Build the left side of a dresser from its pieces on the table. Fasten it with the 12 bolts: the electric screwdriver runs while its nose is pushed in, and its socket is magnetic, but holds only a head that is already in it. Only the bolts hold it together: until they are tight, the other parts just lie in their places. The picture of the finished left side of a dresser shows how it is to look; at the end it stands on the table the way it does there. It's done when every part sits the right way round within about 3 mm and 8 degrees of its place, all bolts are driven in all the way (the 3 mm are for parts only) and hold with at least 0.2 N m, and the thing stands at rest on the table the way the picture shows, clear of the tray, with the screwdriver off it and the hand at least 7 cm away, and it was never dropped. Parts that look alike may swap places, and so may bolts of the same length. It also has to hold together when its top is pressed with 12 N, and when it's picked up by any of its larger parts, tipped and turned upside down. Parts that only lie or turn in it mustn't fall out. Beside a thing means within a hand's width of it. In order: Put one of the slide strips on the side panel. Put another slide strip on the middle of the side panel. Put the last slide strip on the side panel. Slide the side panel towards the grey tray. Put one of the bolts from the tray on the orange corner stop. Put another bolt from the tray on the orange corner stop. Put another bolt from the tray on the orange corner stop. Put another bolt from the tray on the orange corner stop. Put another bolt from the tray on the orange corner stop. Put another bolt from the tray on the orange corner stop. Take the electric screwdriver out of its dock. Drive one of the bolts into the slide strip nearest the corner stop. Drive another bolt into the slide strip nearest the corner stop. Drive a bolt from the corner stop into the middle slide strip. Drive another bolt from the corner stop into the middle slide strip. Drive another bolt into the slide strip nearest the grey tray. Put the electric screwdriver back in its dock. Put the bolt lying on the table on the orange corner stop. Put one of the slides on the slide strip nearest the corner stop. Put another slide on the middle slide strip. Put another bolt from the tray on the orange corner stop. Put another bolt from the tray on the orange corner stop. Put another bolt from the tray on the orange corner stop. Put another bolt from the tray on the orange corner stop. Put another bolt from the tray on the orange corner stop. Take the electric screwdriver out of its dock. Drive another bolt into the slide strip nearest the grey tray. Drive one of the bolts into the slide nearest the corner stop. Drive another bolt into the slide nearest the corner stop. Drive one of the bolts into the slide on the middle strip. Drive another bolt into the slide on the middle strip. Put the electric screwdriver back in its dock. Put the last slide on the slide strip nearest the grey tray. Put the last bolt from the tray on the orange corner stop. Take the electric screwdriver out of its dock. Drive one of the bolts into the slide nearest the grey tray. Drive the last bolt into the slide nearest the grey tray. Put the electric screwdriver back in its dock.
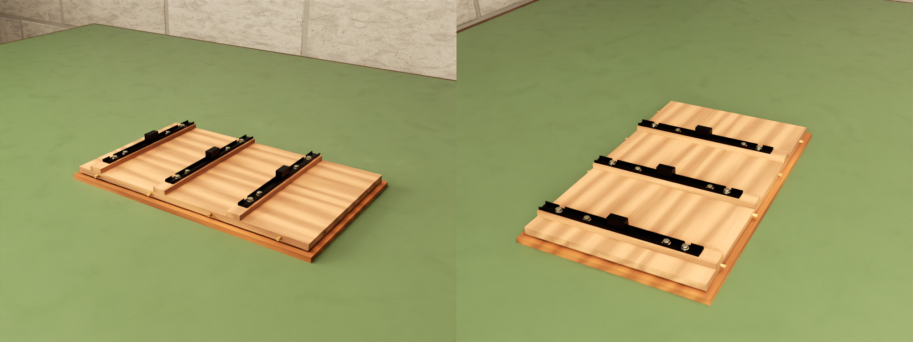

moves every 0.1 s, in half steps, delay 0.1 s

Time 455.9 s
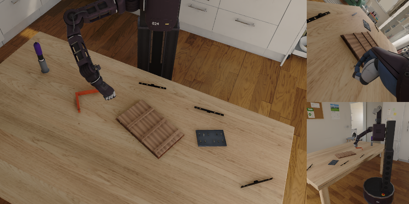C552 R458786477500600499591500459000t515534590i516544591m506537553r492536547l482535543e416709536

B498494500
hold
hold
hold
hold
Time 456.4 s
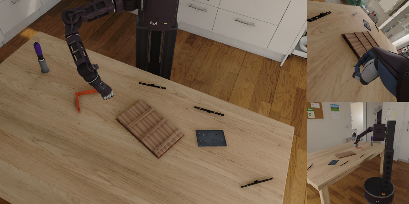C552 R456786477499600500591500459000t515534590i516544591m506537553r492536547l482535543e413709537

hold
hold
hold
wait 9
R494500500500506500500
R476502496498516498500
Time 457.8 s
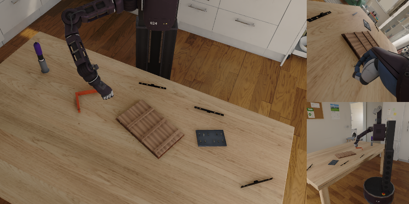C552 R456786477499600500591500459000t515534590i516544591m506537553r492536547l482535543e413709537

R455504491496530496500
R433506487494544494500
R417510482495554492500
R411512481493560491500
R411512479492560493500
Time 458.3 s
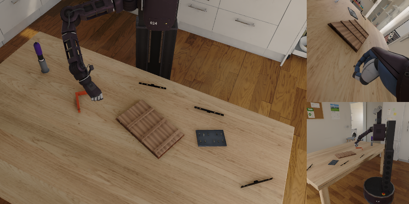C552 R442788474504600496574494433000t515534590i516544591m506537553r492536547l482535543e410710542

R415512482490558495500
R419510482490554497500
R427510486492548497500
R443514490494540498500
R462524495496528500500
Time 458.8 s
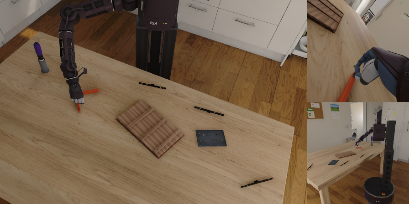C552 R422791469504599488537487408000t515534590i516544591m506537553r492536547l482535543e409711548

R482530497496514500500
R496528498
R502520500
R502508500500500502500
hold
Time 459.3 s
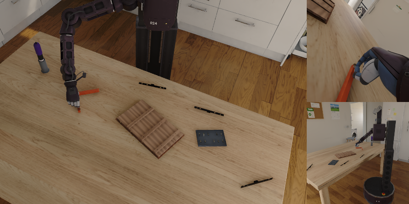C552 R418797469504599485528485405000t515534590i516544591m506537553r492536547l482535543e410716548

hold
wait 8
R504500500
R504504500
R504508502
R502508502
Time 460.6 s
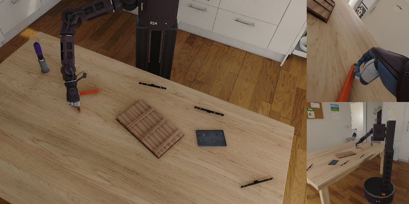C552 R418798469503599485528485405000t515534590i516544591m506537553r492536547l482535543e410716547

R502508502
R502504500
hold
R502500502
hold
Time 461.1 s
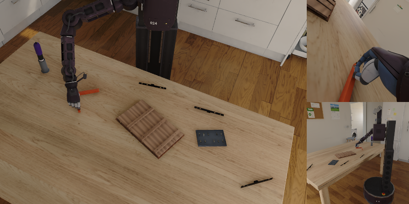C552 R418800469503599485528485405000t515534590i516544591m506537553r492536547l482535543e410718547

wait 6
R502500500
hold
hold
R502502500
hold
R500502500
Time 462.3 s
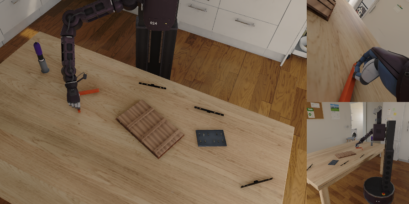C552 R418800469503599485528485405000t515534590i516544591m506537553r492536547l482535543e410718547

Rt500503499
R498502498
R496500498
hold
hold
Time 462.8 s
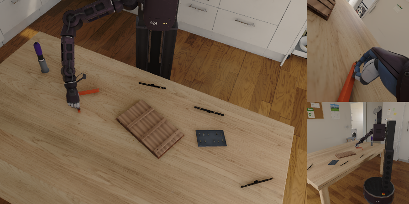C552 R417800469503599485528485405000t515534590i516544591m506537553r492536547l482535543e410718547

Rm500500501r500499501
Rl501499501
hold
Rr500500501
Rm500500501
Rt500502499i501496497
Rt500501500i500499499
Rt500499500i500501500m500500499r500500499
Rt500497500i500503500m500500499
Rt500495500i500504500
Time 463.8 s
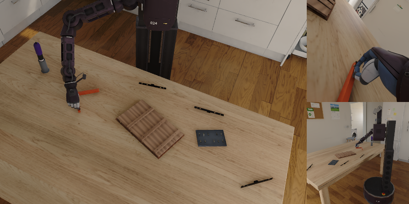C552 R417800469503599485528485405000t515534590i516545591m506537555r492535549l482534544e411718547

hold
hold
R504500502
Rt500497501
Rt500497502
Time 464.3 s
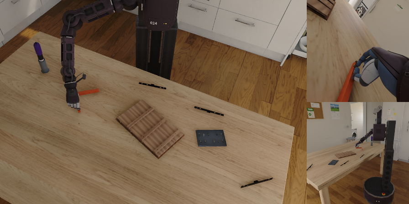C552 R417800469503599485528485405000t515531589i516549591m506537554r492535548l482534544e410718547

hold
R502492500
R500484500t500497502
R494474500
R488470499t500501500i500501500m500499504r500498502l500500502
R486474499m500499506r500499505l500499503
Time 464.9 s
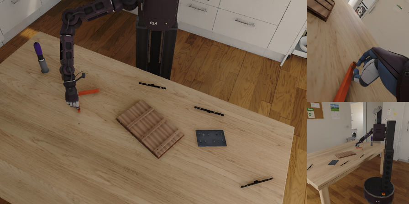C552 R416797469503599485528485405003t515528591i516549591m506537554r492535548l482534544e410716548

R486480499m500499506
R490488499i499501500m499500505r500500504
Rr500499502l500500501
Rr500500502l500500501
Rr500500502l500500501
Rl500500501
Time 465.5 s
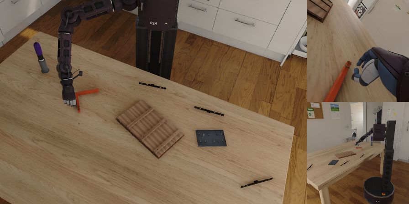C552 R413794468503599485528485405002t515529591i515550592m505536562r492534554l482533548e409714549

Rl500500501
Rl500500502
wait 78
R502492500
R502482502
R502474502
R502468500
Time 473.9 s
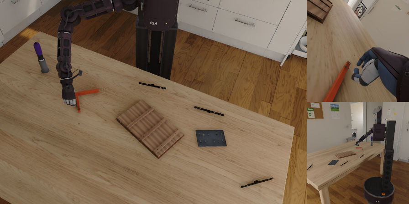C552 R413792469503599485528485405002t515529591i515550592m505536562r492534555l482533550e409713549

R502468498
R504472498
R504482500
hold
hold
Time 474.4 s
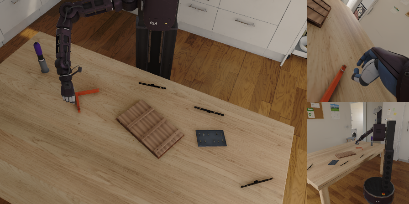C552 R414787468503599485528485405002t515529591i515550592m505536562r492534555l482533550e408709550

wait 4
B500501500
R502498500 B502505500
B504511500
B506516500
R506496498500500500500 B508522500
B510527499
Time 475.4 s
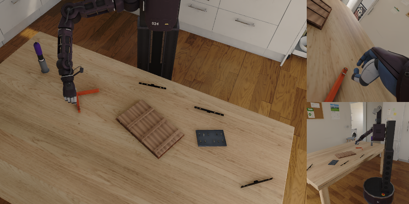C552 R417787467503599485528485405002t515529591i515550592m505536562r492534555l482533550e411709549

B511532499
B513536499
B515541499
B517545499
B518550500
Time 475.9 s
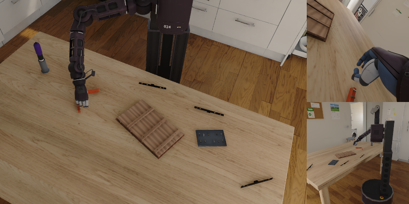C552 R434786461504599485528485405002t515529591i515550592m505536562r492534555l482533550e428709543

B519554499
B520557499
R504498500 B522561499
B523563499
B524566499
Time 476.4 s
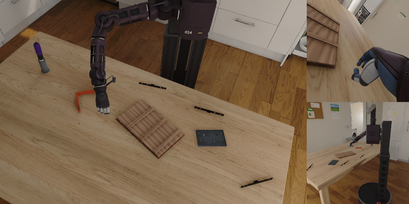C552 R462786452503599485527485405002t515529591i515550592m505536562r492534555l482533550e457709533

B525568499
B525570499
B526572498
B526572498
B527573499
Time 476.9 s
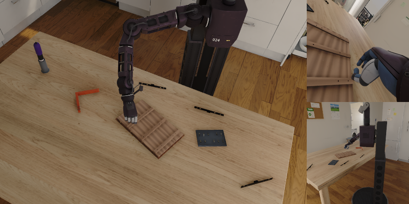C552 R497787439503599485527485405002t515529591i515550592m505536562r492534555l482533550e492709521

B527573499
B527574499
B526572499
B525571499
B525569498
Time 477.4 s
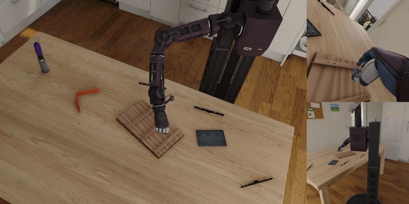C552 R535787425503599485527485405002t515529591i515550592m505536562r492534555l482533550e530709507

B525568498
B524566499
B523563499
B522561499
B520557499
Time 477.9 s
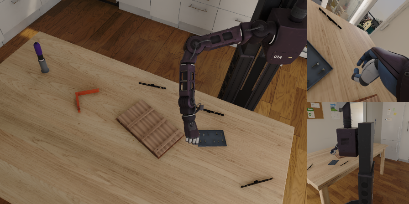C552 R569787413503599485526485405002t515529591i515550592m505536562r492534555l482533550e565709495

B519554499
B518549499
B516545499
B515541500
B513535500
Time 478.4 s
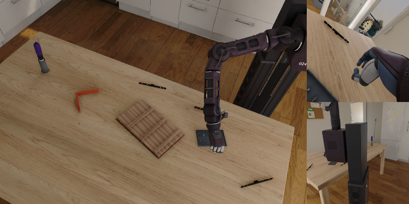C552 R596787403503599485526485405002t515529591i515550592m505536562r492534555l482533550e592709485

B511531499
B509526499
B508521500
B506516500
B504511500
